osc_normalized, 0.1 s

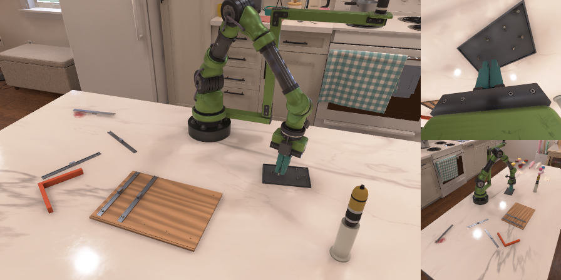R 209 309 41, 5 -11 -99, 19 98 -9, 6. Camera 988 351 632, -79 -28 -54, -33 95 -1

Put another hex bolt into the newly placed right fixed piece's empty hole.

[0.097, -0.129, 0.014, -0.116, 0.034, 0.174, 1.00]
